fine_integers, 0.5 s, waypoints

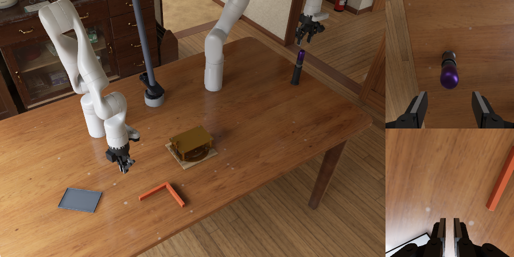R 430 -353 122, 1 0 -100, 94 34 1, 10. L 269 730 263, 0 -1 -100, -7 -100 1, 56. Camera 1343 -610 1194, -61 39 -69, 53 85 0
43033,-35272,12179,18048,25666,114,1000,26907,72959,26338,31278,-1059,76,5558

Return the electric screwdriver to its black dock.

done
